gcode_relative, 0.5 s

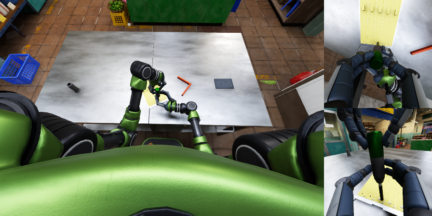R 451 49 883, 64 77 2, 77 -64 2, 23, tips 0 -20 144, 12 20 146, -12 20 146. L 458 53 942, 0 -1 -100, 51 -86 1, 18, tips 0 17 143, 12 -17 145, -12 -20 145. Base. Camera 88 3 1577, 36 2 -93, 6 -100 0

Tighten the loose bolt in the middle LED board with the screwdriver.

T1 G91 G1 X0.1 Y-1.1 Z-2.8 A0.0 B0.0 C0.0 S8.4
T2 G91 G1 X0.7 Y0.0 Z-2.1 A0.0 B0.0 C0.0 S3.7
